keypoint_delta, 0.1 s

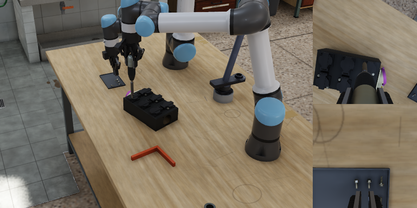R -192 1115 1989, 9 99 -3, 43 -7 -90, 10. L -94 903 1694, 0 100 -2, -81 2 59, 34. Camera 1946, 1 55 83, 100 -2 0

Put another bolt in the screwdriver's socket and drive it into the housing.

R504518503478500506480503506 L500499500508500494492500505
